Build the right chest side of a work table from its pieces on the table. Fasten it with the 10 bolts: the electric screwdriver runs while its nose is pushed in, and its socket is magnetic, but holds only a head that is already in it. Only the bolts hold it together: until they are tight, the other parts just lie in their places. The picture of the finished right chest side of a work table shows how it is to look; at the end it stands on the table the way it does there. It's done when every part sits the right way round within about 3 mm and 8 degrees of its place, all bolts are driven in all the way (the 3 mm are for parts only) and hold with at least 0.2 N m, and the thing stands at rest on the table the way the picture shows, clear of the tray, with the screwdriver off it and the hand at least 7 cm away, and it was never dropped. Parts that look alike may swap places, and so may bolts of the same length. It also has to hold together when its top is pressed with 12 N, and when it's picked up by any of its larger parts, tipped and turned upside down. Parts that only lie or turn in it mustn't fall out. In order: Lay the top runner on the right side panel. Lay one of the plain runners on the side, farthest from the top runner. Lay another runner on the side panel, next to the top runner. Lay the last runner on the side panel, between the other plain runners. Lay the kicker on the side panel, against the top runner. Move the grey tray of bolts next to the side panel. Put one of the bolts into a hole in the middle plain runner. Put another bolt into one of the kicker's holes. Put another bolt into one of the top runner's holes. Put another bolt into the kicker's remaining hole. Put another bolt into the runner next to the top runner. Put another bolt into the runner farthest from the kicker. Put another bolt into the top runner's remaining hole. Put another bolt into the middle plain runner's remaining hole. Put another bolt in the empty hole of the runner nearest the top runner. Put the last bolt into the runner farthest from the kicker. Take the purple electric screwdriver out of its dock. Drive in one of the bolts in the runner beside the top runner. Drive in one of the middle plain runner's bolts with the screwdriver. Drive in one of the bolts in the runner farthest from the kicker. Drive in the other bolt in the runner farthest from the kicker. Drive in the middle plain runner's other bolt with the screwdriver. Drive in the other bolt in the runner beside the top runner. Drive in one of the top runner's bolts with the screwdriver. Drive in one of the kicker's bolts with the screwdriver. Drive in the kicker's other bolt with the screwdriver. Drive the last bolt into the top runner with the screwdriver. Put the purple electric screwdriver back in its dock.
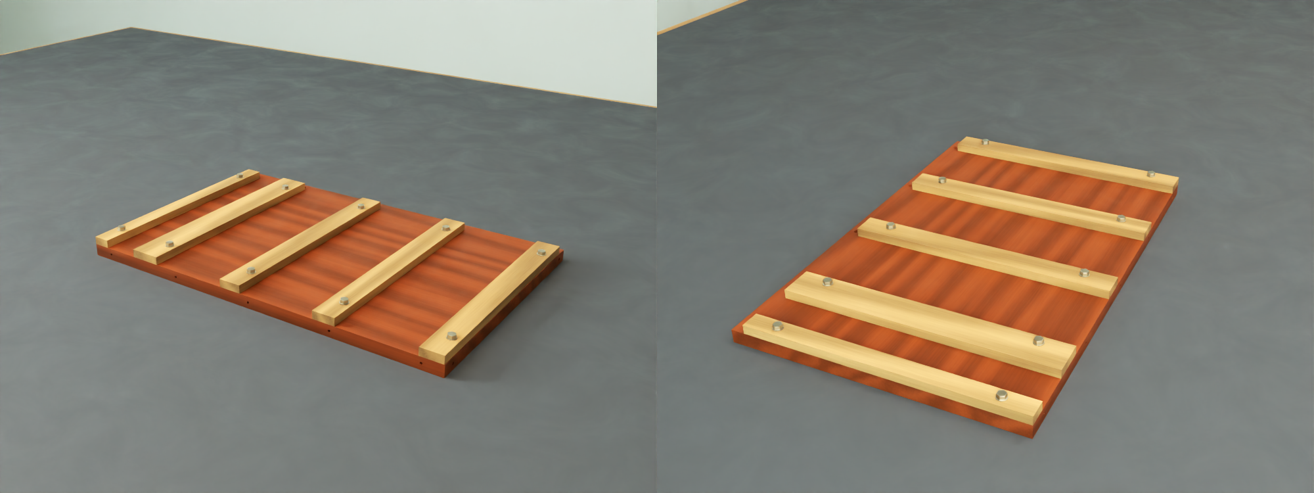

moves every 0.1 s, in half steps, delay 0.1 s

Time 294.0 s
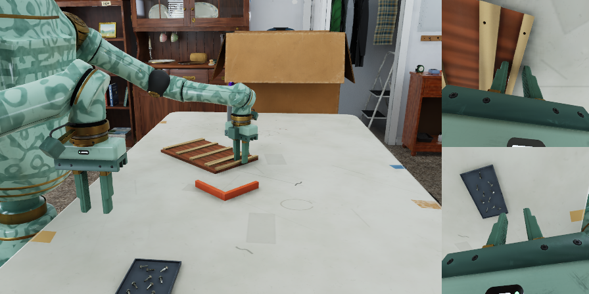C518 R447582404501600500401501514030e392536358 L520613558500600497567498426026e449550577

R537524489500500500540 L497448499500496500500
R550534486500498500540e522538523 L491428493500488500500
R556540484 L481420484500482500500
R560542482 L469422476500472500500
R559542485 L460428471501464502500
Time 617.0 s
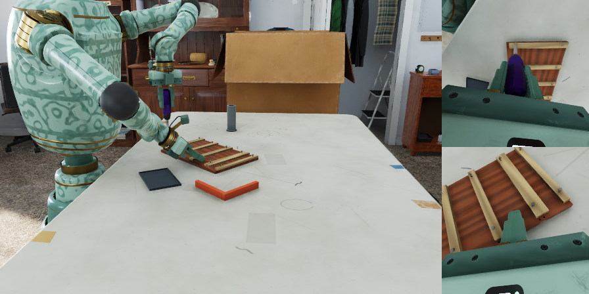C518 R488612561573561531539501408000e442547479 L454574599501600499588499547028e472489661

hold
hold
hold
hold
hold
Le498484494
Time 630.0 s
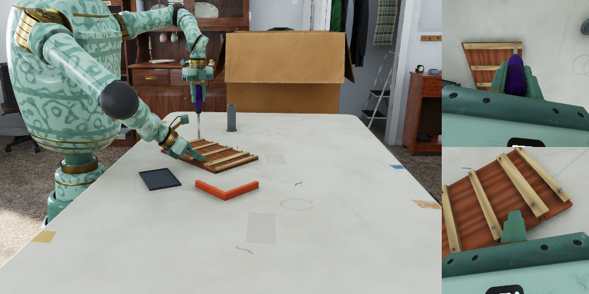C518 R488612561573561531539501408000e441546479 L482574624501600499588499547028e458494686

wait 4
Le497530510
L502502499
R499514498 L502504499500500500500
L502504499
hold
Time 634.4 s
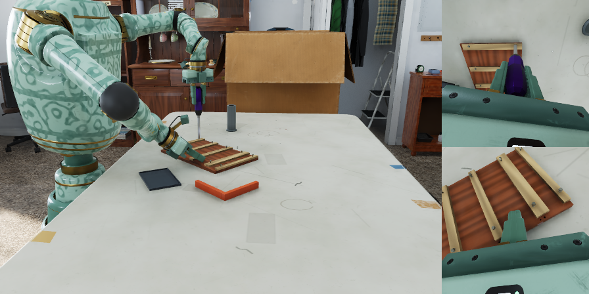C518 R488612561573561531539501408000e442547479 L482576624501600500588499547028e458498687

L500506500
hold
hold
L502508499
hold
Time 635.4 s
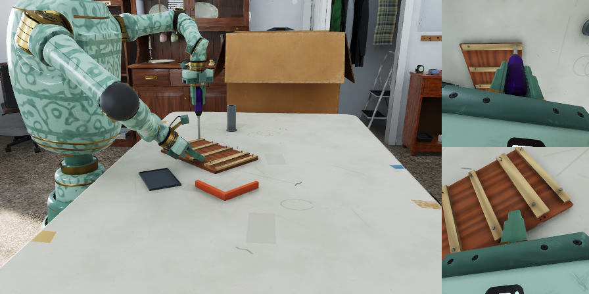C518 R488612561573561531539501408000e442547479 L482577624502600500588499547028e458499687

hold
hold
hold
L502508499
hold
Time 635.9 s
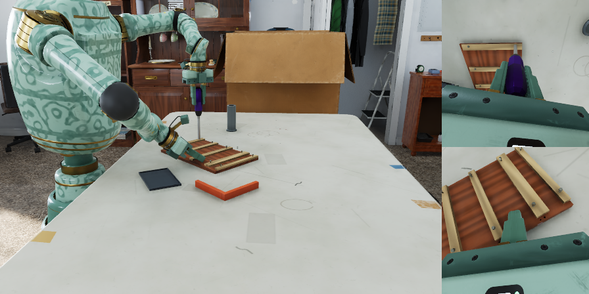C518 R488612561573561531539501408000e442547479 L482577624502600500588499547028e458499687

hold
hold
hold
hold
hold
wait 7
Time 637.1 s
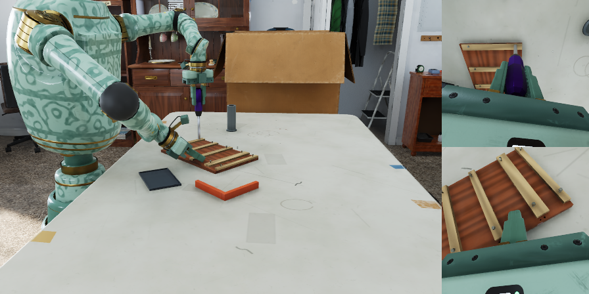C518 R488612561573561531539501408000e442547479 L482577624501600500588499547028e458499687

hold
L502494499
L504470498
L517462484
R498514496 L535468460
L547482446
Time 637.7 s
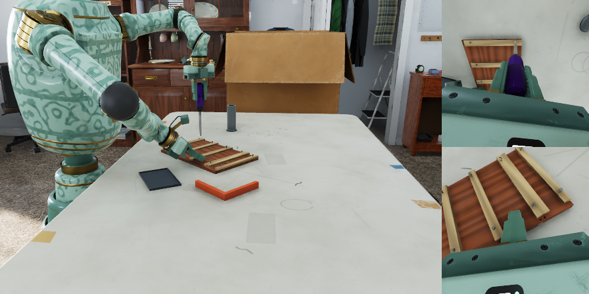C518 R488612561573561531538501408000e442547479 L484571622501600499588499547028e458496687

L549490446
R497516497 L544494454
L534496462
L522498474
L511498489
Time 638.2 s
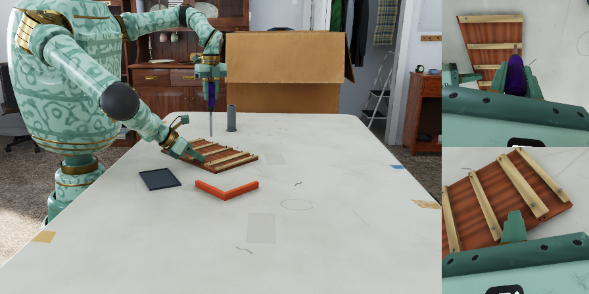C518 R488612561573561531539501408000e442547479 L495569609501600499588499547028e468494673

L504498498
L503498501499500498500
hold
hold
Le500514504
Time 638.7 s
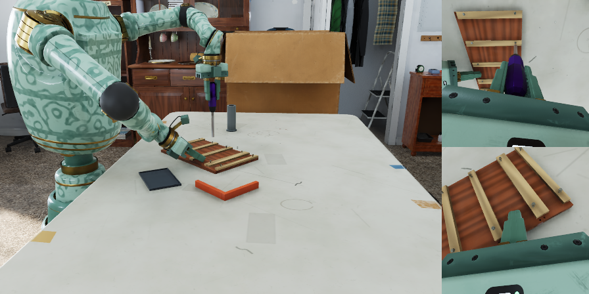C518 R488612561573561531539501408000e442547479 L496569608502600499588499547028e468494672

hold
hold
hold
hold
hold
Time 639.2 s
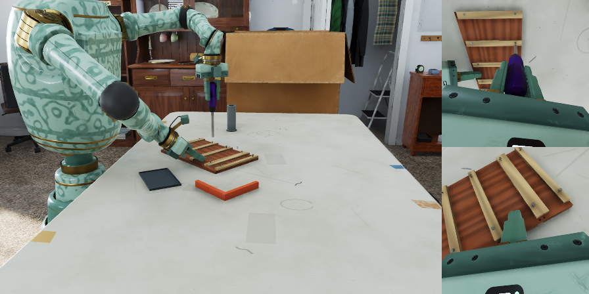C518 R488612561573561531539501408000e442547479 L496569608502600499588499547028e468496672

R497514497
hold
hold
hold
hold
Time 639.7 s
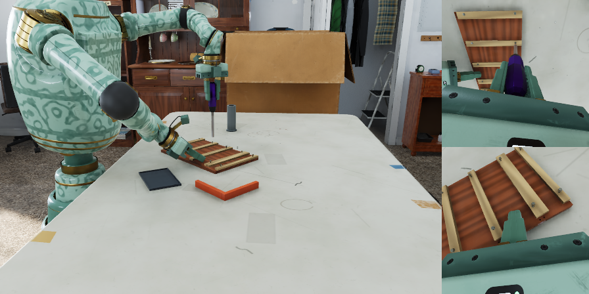C518 R488612561573561531539501408000e442547479 L496569608502600499588499547028e468496672

hold
hold
hold
hold
hold
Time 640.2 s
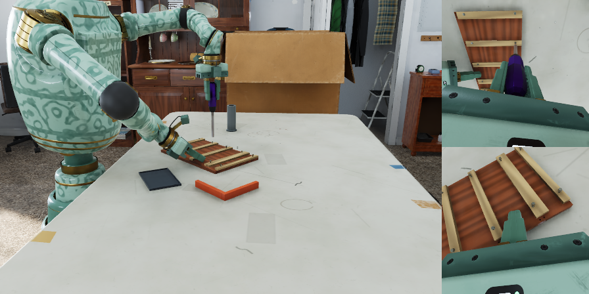C518 R488612561573561531539501408000e442547479 L496569608502600499588499547028e468496672

L500502500
L496508502
L495514504
L497516503
L498514501
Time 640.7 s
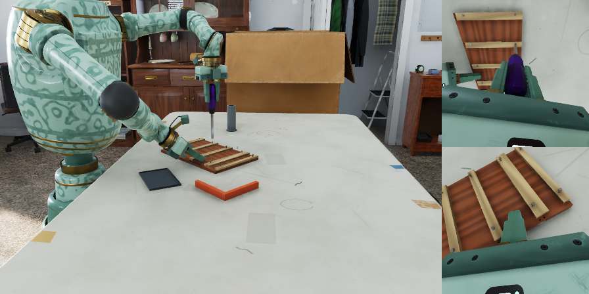C518 R488612561573561531539501408000e442547479 L495572609502600499588499547028e468497673

L500508500
L500506500
L500504500
L502502499
L502502499
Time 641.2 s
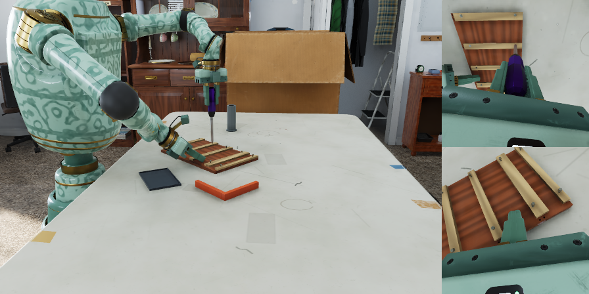C518 R488612561573561531539501408000e442547479 L495574609502600499588499547028e468499673

L499502498
hold
hold
hold
hold
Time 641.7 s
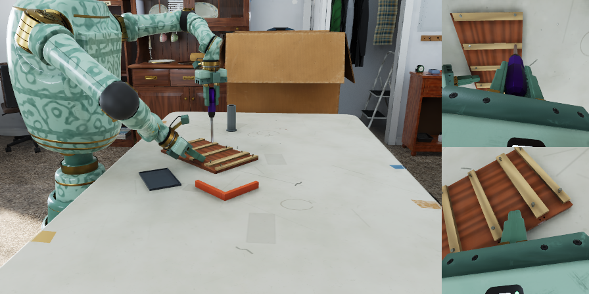C518 R488612561573561531539501408000e442546479 L495575609502600499588498547028e469499672

Le499516507
hold
L500504500
L500506500
L500508500
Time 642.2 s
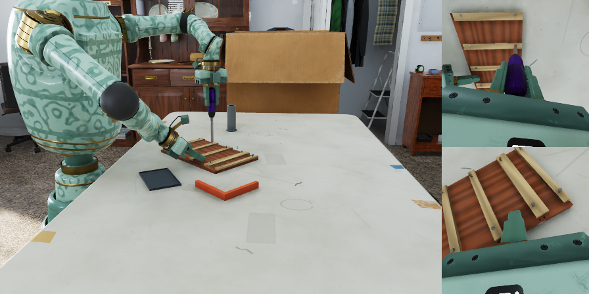C518 R488612561573561531539501408000e442547479 L495575609502600499588498547028e469501673

hold
R497516499 L500508500
hold
hold
hold
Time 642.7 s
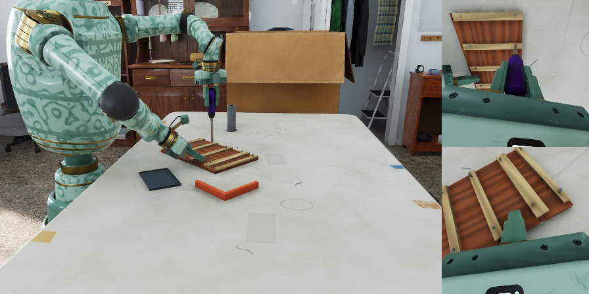C518 R488612561573561531538501408000e442547479 L495575609503600499588498547028e469502673

L502508499
hold
L500508500
hold
hold
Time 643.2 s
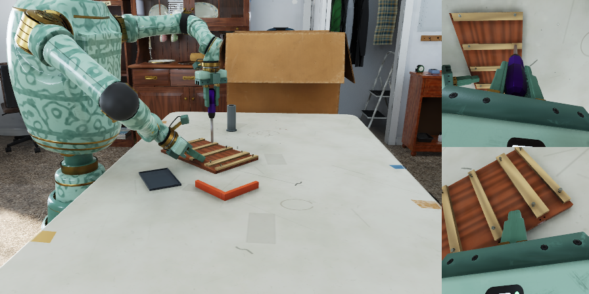C518 R488612561573561531539501408000e442547479 L495575609502600499588498547028e469502673

hold
L500508500
hold
hold
L500508500
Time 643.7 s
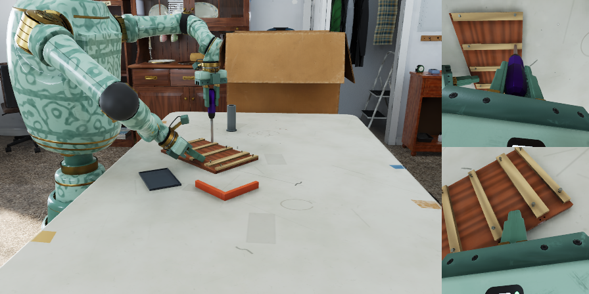C518 R488612561573561531539501408000e442547479 L495576609503600499588498547028e469502673

hold
hold
L500508500
hold
hold
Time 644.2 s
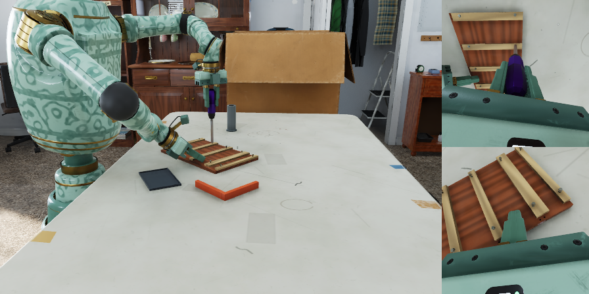C518 R488612561573561531539501408000e442547479 L495576609503600499588498547028e469502673

L500508500
hold
hold
L502508499
hold
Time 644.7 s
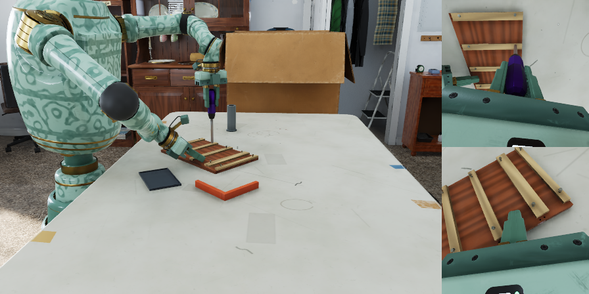C518 R488612561573561531539501408000e442547479 L495576609503600499588498547028e469502673

L500508500
hold
hold
L500508500
hold
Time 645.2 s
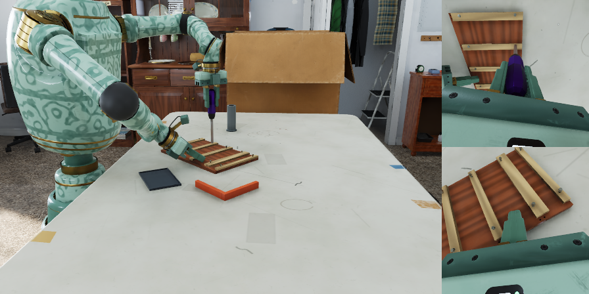C518 R488612561573561531539501408000e442547479 L495576609502600499588498547028e469502673

hold
L500508500
hold
hold
L500508500
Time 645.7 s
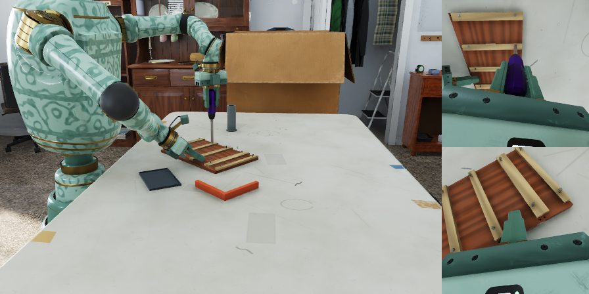C518 R488612561573561531539501408000e442547479 L495576609503600499588498547028e469502673

hold
hold
L500508500
hold
hold
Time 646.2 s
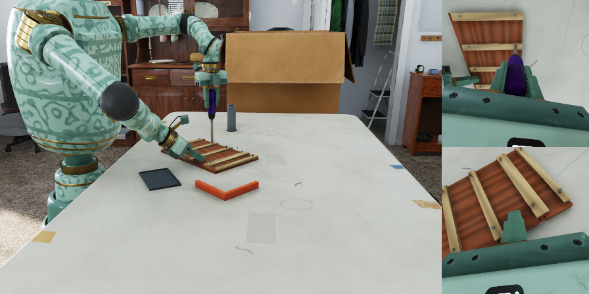C518 R488612561573561531539501408000e442547479 L495576609503600499588498547028e469502673

L500508500
hold
hold
L500510500
hold
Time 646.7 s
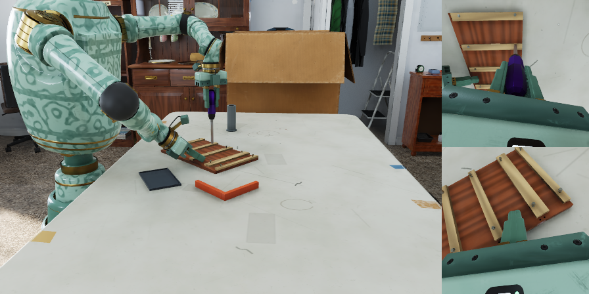C518 R488612561573561531539501408000e442547479 L495577609503600499588498547028e469502673

hold
hold
hold
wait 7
L502502499
L504480498
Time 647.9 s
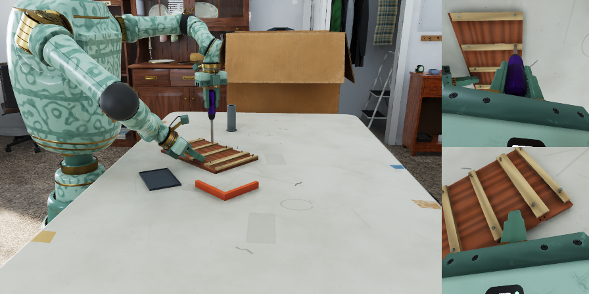C518 R488612561573561531539501408000e442547479 L495577609503600499588498547028e469503673

L511464489
L530464468
R497514497 L545478451
L551490445
L546496449500502500500
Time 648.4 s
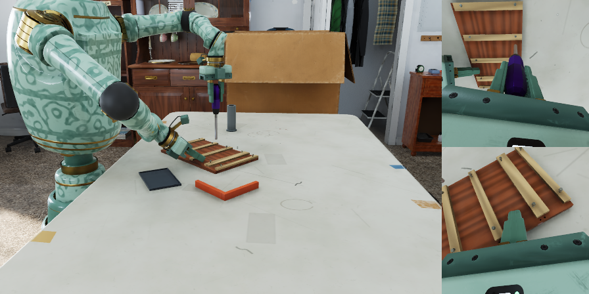C518 R488612561573561531539501408000e442547479 L500570603502600499588499547028e472499667

L537496459
L529498471
L516498485
hold
L500498500
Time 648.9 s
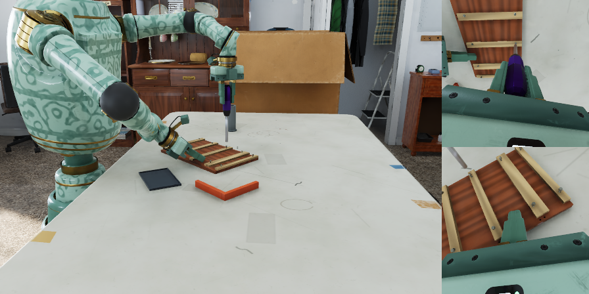C518 R488612561573561531539501408000e442547479 L509570593501600499589499546028e476500655

hold
Le501510502
hold
hold
hold
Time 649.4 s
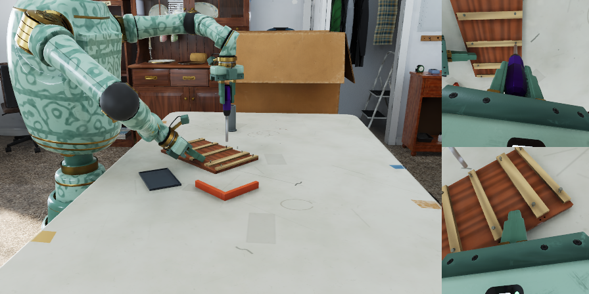C518 R488612561573561531539501408000e442547479 L509570593502600499589499546028e476502656

hold
hold
hold
hold
hold
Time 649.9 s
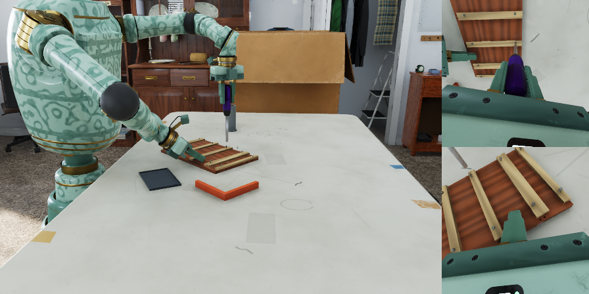C518 R488612561573561531539501408000e442547479 L509570593502600499589499546028e476502656

hold
hold
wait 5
L499504503
L498512505
L497516503
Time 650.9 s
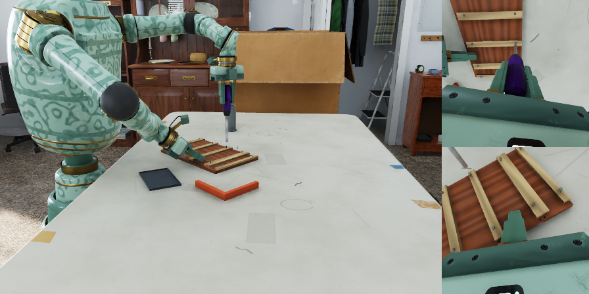C518 R488612561573561531539501408000e442547479 L509570593502600499589499546028e476502656

L498514501
R498516496 L500510500
L500506500
R497514497 L500504500
hold
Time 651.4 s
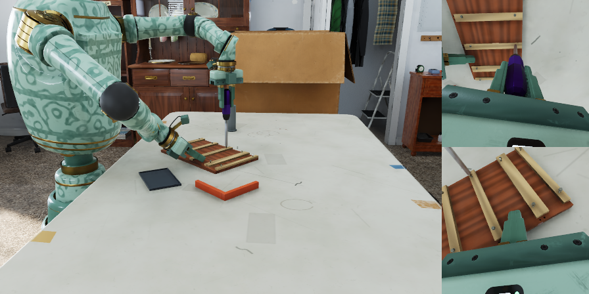C518 R488612561573561531539501408000e442547479 L508574594502600499589499546028e476504656

L500502500
L500502500
hold
hold
L502502499
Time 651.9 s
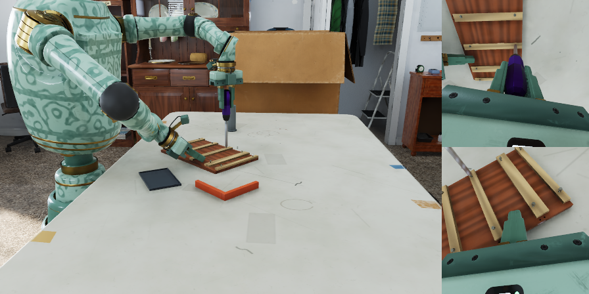C518 R488612561573561531539501408000e442547479 L508574594502600499589499546028e476504656

hold
hold
hold
Le500520504
hold
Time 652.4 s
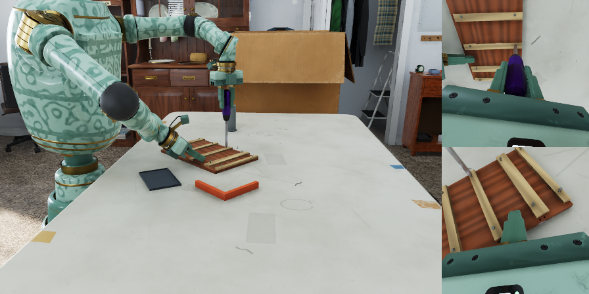C518 R488612561573561531539501408000e442547479 L509574594502600499589499546028e476504656

L501504502
L502502499
L500504500
L500506500
R498516496
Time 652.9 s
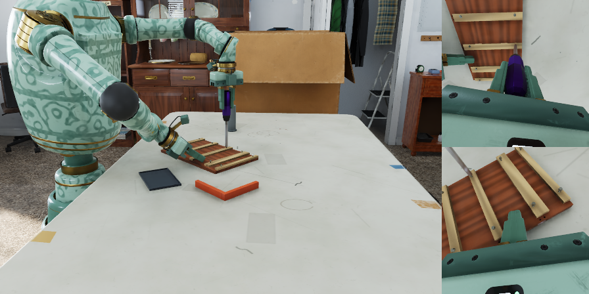C518 R488612561573561531539501408000e442547479 L509575594502600499589499546028e476507657

L502506499
hold
L500508500
hold
hold
L502508499
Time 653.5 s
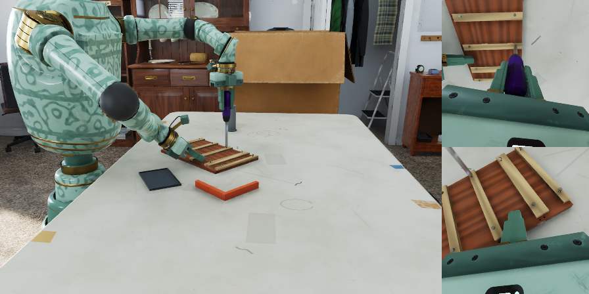C518 R488612561573561531539501408000e442547479 L508575594502600499589499546028e476507657

hold
hold
hold
L501508502
hold
